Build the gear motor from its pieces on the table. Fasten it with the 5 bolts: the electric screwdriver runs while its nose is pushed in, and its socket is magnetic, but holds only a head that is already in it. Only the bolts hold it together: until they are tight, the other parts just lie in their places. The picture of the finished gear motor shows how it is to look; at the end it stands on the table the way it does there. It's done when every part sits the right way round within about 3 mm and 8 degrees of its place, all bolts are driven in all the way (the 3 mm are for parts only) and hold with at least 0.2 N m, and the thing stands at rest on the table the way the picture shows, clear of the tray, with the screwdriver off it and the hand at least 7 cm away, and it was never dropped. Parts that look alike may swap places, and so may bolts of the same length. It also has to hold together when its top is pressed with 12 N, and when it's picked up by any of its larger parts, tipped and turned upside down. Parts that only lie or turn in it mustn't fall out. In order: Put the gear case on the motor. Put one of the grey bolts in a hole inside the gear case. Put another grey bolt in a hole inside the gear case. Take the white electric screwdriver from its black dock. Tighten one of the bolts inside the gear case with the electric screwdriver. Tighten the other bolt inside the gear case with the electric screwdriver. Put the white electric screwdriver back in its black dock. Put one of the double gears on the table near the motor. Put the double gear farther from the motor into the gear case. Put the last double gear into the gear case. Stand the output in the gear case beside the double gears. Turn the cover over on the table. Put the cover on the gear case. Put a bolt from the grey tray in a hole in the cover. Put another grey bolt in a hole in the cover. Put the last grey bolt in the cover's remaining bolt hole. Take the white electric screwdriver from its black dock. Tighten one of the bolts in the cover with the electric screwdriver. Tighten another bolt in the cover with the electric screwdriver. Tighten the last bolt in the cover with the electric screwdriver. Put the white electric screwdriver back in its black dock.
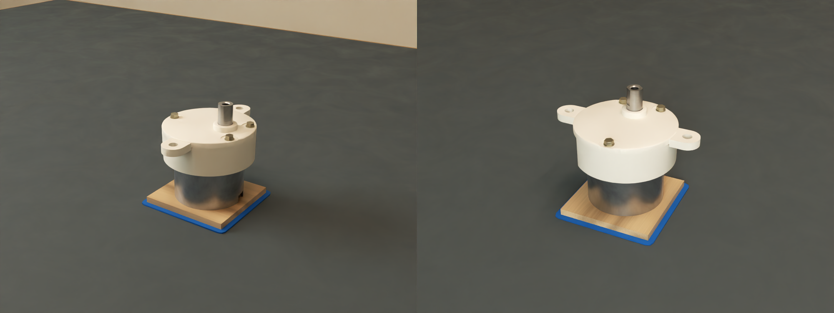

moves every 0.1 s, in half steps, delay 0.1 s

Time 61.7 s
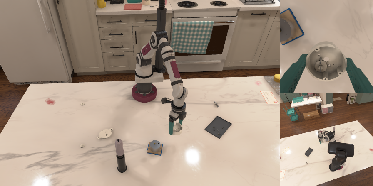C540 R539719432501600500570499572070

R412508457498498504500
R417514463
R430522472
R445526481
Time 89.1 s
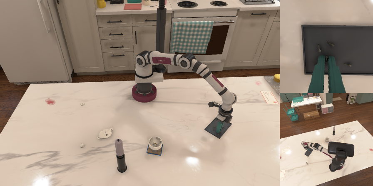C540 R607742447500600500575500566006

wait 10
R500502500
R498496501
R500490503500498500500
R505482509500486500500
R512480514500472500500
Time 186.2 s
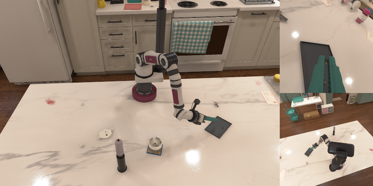C540 R601726456587545522542456421006

R438486476448466500500
R438488476448466500500
R440488475448466500500
R441488473448464500500
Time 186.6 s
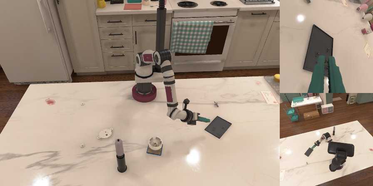C540 R588723451582552523556432453006

R441486473449464501500
R443488475450462503500
R445490475453462503500
R445492475453460503500
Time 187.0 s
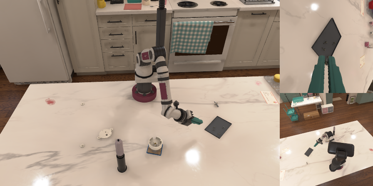C540 R577721445576560523563422495006

R444490476451460504500
R443490475453460506500
R443492475455458506500
R441496473457456507500
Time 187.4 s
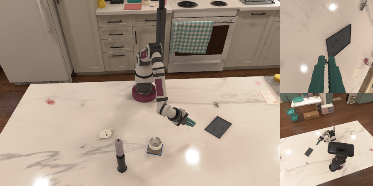C540 R565719441568570522560429537006

R441498473457456507500
R440498475458454509500
R440498475459452511500
R440498475461452512500
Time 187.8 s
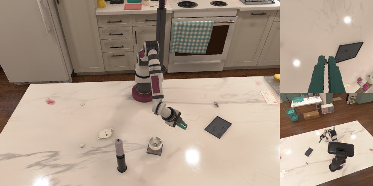C540 R553718435558579520545449573006

R438498476463452512500
R437498474465450514500
R434498474467448514500
R434498474467448514500
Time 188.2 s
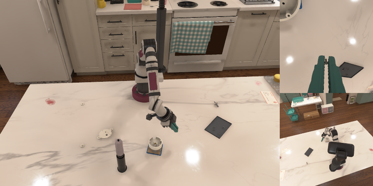C540 R541717431545588516519473594006

R436500473470446514500
R437500472473446517500
R437502474476446518500
R441504476478450518500
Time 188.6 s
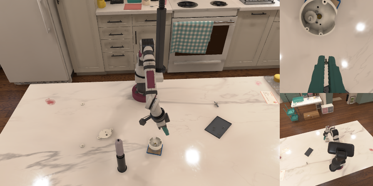C540 R528717425531594512484492598006

R446514480484456516500
R459524482487466513500
R473534489491476508500
R486536496494486505500
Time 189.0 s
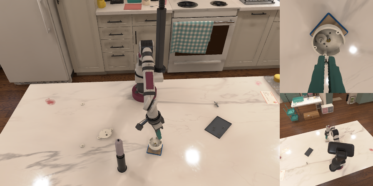C540 R518720421519598509458500591006

R494528499
R500516500
hold
hold
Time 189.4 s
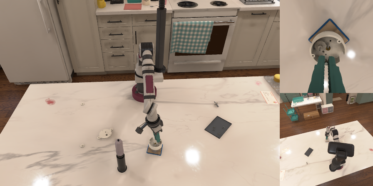C540 R517725421517598508454501589006

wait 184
R498502501
R497508500
R499512498
R500514497
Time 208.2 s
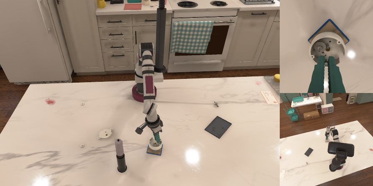C540 R517727421517598508454501589006

R500512497
R499508498
R500508500
R500508500
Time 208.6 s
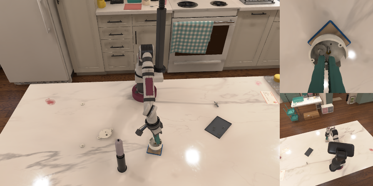C540 R517729421517598508454501589006

R502508499
hold
R500502500
hold
